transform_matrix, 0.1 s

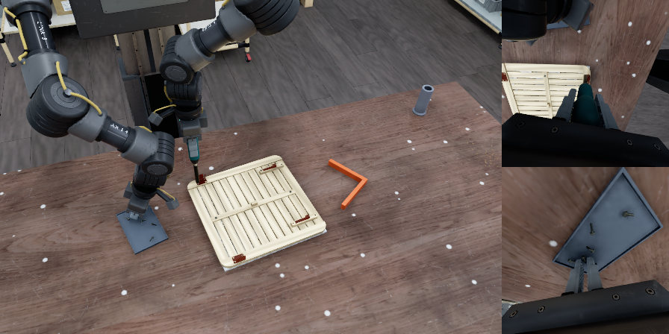R 406 -154 19, -17 -33 -93, 89 -46 0, 9. L 359 35 177, -1 0 -100, -99 11 1, 34. Base. Camera 1189 -86 1007, -63 22 -74, 32 95 1
right matrix: 0.425 0.888 -0.174 0.406 0.824 -0.460 -0.332 -0.154 -0.375 -0.002 -0.927 0.019; gripper: 0.009
left matrix: -0.108 -0.994 -0.007 0.359 -0.994 0.108 0.001 0.035 0.000 0.007 -1.000 0.177; gripper: 0.034
base: 0.000 0.000 0.000

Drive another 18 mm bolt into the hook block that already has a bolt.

right matrix: 0.426 0.888 -0.173 0.406 0.824 -0.459 -0.333 -0.154 -0.375 -0.001 -0.927 0.018; gripper: 0.010
left matrix: -0.109 -0.994 -0.006 0.359 -0.994 0.109 0.000 0.035 0.000 0.006 -1.000 0.174; gripper: 0.000
